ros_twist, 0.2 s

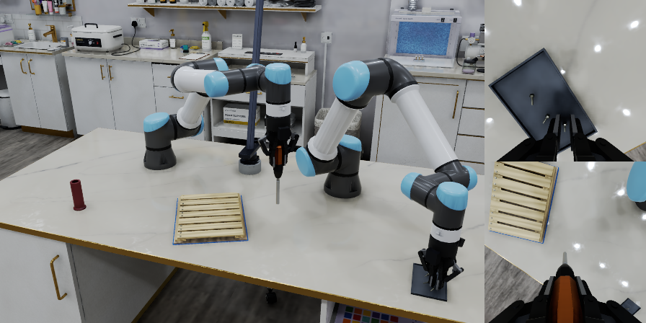R 477 266 294, 1 2 -100, -62 78 1, 30. L 593 772 33, 1 0 -100, 55 84 0, 12. Camera 1807 642 905, -85 -32 -41, -34 94 -2

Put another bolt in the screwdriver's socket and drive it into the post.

right_twist: {linear: {x: 0.000, y: 0.000, z: 0.000}, angular: {x: 0.00, y: 0.00, z: 0.00}}
right_gripper: {position: 0.021}
left_twist: {linear: {x: 0.020, y: -0.011, z: 0.046}, angular: {x: 0.00, y: 0.00, z: 0.00}}
left_gripper: {position: 0.009}
